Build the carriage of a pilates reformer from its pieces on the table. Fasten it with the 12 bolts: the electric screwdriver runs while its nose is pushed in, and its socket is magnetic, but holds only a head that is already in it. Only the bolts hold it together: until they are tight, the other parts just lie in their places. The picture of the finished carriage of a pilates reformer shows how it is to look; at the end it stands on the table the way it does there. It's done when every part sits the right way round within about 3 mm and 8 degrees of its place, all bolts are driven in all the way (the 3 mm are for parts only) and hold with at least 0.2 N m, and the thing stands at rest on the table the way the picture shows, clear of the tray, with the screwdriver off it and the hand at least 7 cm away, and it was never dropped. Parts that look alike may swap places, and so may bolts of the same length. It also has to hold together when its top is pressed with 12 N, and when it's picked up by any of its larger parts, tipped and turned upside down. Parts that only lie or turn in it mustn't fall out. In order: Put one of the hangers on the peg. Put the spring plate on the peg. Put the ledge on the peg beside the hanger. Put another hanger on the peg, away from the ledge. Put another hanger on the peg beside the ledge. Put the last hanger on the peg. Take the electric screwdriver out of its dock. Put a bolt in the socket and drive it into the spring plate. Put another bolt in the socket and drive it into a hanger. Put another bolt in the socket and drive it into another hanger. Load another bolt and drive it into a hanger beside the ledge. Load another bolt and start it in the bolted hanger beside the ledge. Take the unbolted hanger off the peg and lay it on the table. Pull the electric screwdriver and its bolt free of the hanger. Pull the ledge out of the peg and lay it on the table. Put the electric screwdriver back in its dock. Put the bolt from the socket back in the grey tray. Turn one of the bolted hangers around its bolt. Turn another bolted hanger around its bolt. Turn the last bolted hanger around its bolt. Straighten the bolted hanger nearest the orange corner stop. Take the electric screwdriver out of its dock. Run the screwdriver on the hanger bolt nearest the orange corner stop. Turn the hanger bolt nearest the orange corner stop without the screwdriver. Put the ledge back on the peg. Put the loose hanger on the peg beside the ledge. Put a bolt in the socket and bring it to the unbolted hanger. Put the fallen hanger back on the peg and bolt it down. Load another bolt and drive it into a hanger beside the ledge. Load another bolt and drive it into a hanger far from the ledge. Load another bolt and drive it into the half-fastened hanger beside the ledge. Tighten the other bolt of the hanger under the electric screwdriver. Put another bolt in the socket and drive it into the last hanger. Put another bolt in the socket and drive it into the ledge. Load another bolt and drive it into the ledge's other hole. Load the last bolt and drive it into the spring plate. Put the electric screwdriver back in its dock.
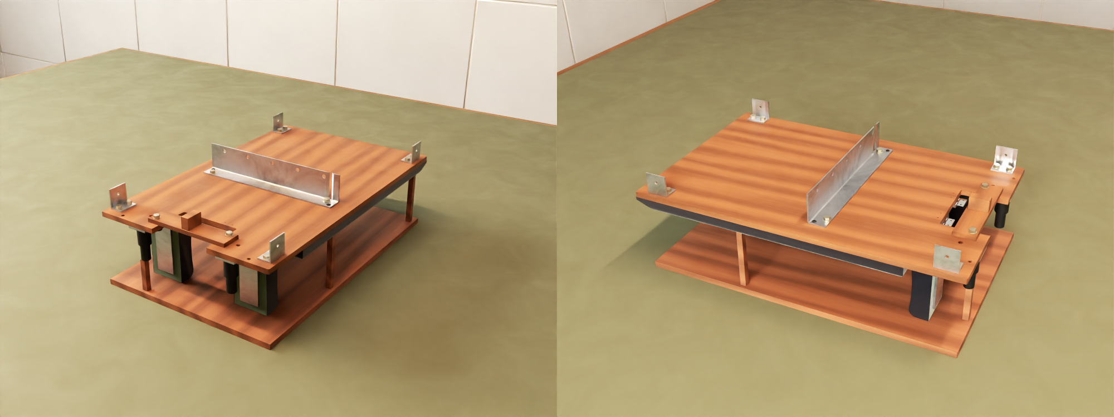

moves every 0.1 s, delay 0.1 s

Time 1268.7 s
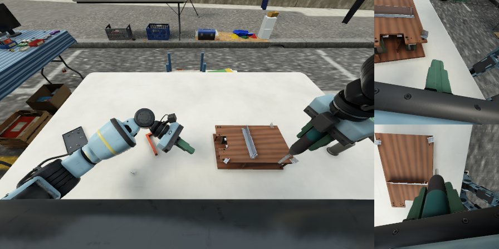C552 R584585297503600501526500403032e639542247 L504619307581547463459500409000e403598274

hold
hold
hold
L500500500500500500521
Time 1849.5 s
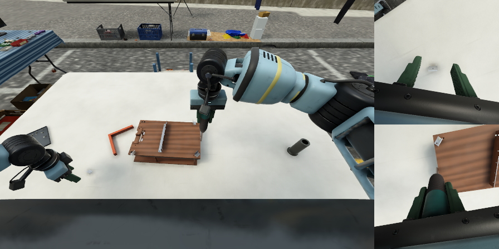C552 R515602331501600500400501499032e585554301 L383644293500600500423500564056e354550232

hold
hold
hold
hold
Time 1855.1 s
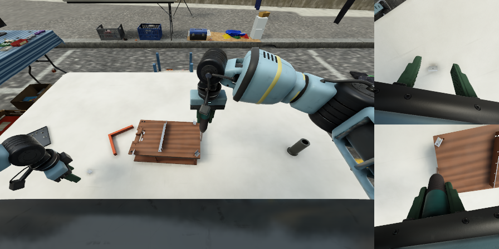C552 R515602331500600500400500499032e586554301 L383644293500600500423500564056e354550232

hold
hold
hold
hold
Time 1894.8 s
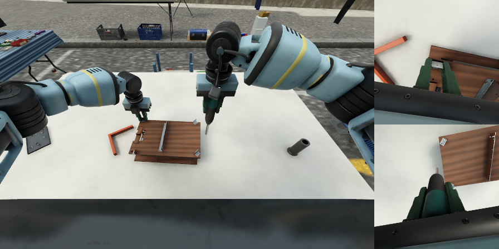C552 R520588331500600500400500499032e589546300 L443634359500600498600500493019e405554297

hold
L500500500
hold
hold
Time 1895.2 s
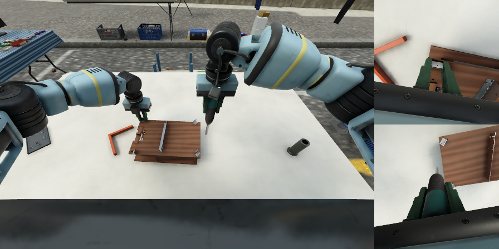C552 R520588331500600500400500499032e589546300 L443634359500600498600500493019e405554298

hold
hold
hold
hold
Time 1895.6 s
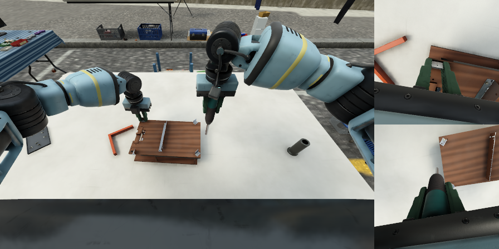C552 R520588331500600500400500499032e589546300 L443634359500600498600500493019e405554298

hold
hold
hold
hold
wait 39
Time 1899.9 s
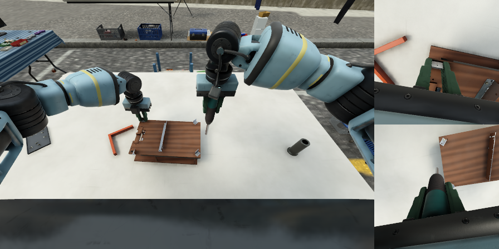C552 R520588331500600500400500499032e589546300 L443634359500600498600500493019e405554297

hold
L501500499499500501500
L502500499
hold
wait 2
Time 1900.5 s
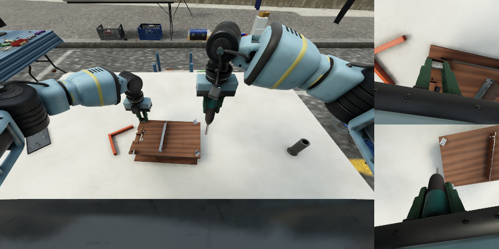C552 R520588331500600500400500499032e589546300 L443634359499600497600501493019e406554298

hold
hold
hold
hold
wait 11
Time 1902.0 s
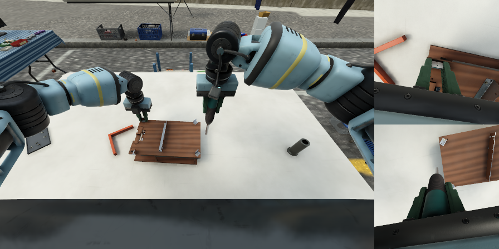C552 R520588331500600500400500499032e589546300 L443634359499600497600501493019e406554298

hold
hold
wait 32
L499500500500500499500
hold
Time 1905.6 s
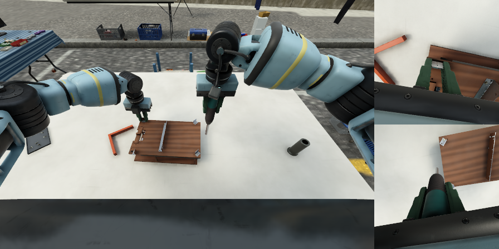C552 R520588331500600500400500499032e589546300 L443634359500600497600500493019e406554298

L499500500
hold
hold
hold
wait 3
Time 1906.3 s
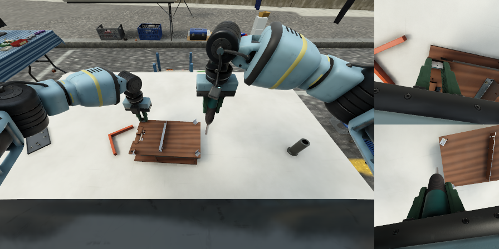C552 R520588331500600500400500499032e589546300 L443634359500600497600500493019e406554298

hold
hold
hold
hold
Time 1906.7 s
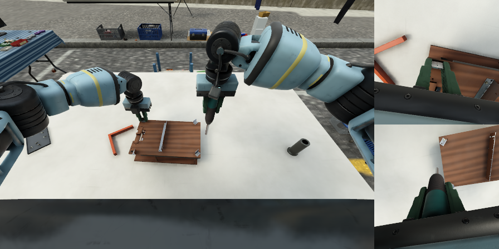C552 R520588331500600500400500499032e589546300 L443634359500600497600500493019e406554298

hold
hold
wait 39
L500500500500500500515
hold
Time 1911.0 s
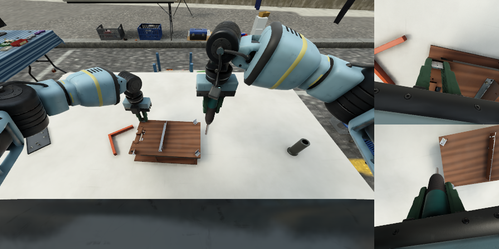C552 R520588331500600500400500499032e589546300 L443634359500600497600500493019e406554298

hold
hold
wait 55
L500498500
L500493500
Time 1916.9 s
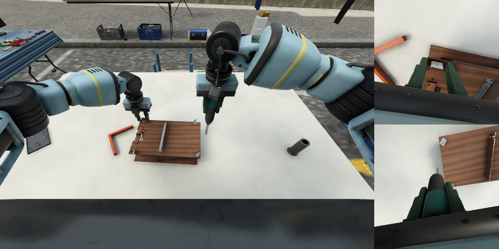C552 R520588331500600500400500499032e589546300 L443634359500600497600500493034e406554298

L500486500
L500478500
L500476500
L500482500
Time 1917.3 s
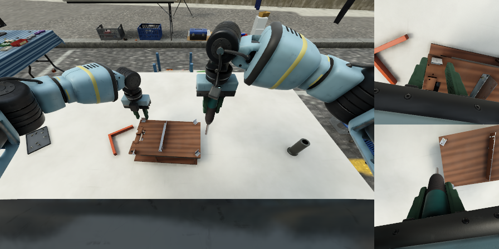C552 R520588331500600500400500499032e589546300 L443625359500600497600500493034e404550297

L500490500
L499495500
hold
L500499500
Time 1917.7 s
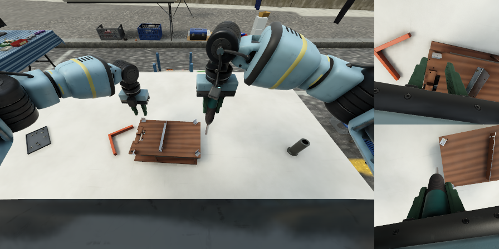C552 R520588331500600500400500499032e589546300 L443622359500600497600500493034e403548297

hold
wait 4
B500502500
B500505500
B501509500
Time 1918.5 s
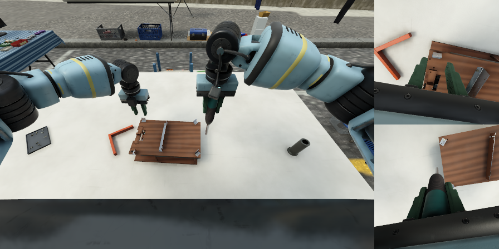C552 R519588331500600500400500499032e588546300 L442622359500600497600500493034e403548297

B501513500
B501516500
B502518500
B502521500
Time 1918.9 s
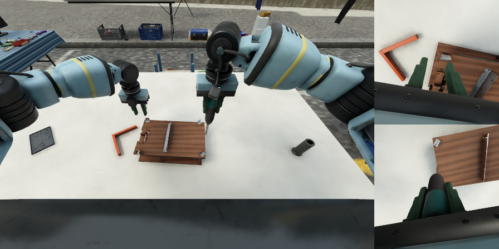C551 R518590331500600500400500499032e588548301 L442624359500600497600500494034e402550297

B502524500
B502527499
B502529499
B502532500
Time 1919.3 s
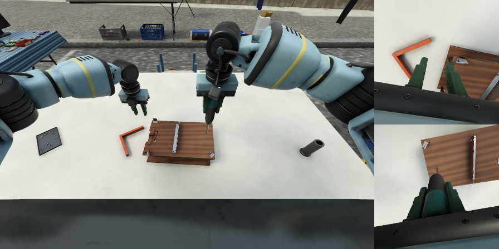C551 R516584333500600500400500500032e587542301 L440618361500600497600500493034e401544299

B503533500
B503535500
B503537500
B503538500
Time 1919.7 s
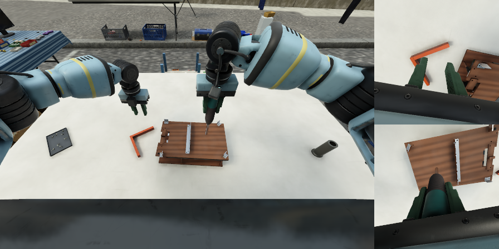C551 R518583331500600500400500499032e587541301 L441617359500600497600500494034e402543296

B503538499
B503539499
B503540500
B503540500
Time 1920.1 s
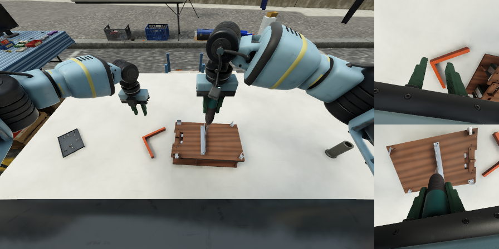C552 R517584336500600500400500500032e586542305 L440618364500600497600500493034e400544302

B503539500
B503539500
B503538500
B503537499
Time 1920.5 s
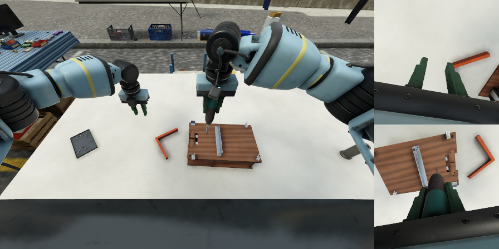C552 R515584332500600500400500500032e584542301 L438618360500600497600500493034e398544298

B503535499
B503534500
B503532500
B502530500
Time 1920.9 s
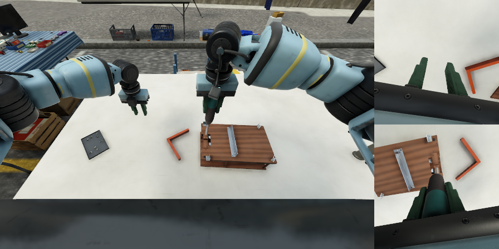C552 R512587337501600500400501499032e583545306 L436621365500600497600500493034e398547303

B502527500
B502525500
B502522500
B501520500
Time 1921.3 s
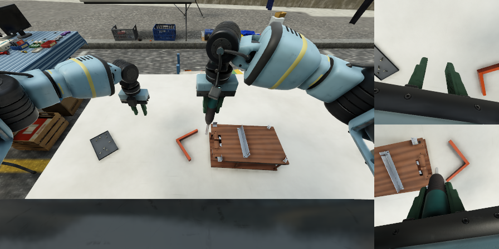C552 R518585332501600500400501501032e588543299 L442620361500600497600500491034e402545300

B501517500
B501513500
B501509500
B501506500
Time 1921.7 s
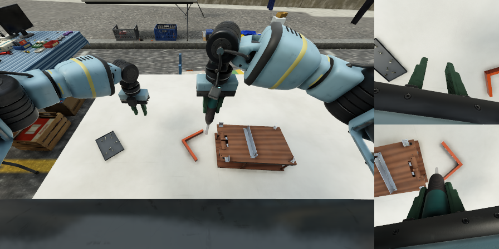C551 R518584334501600500400501501032e587542302 L442618364500600497600500491034e402544303

hold
hold
hold
hold
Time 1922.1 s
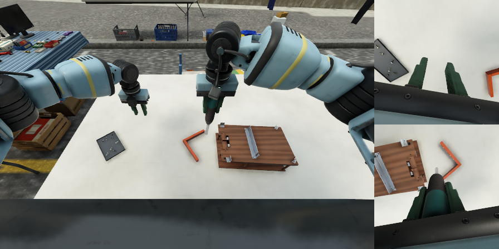C552 R521585333500600500400500500032e590544302 L445620361500600497600500493034e405546300

hold
hold
hold
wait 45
L499500499500499500475
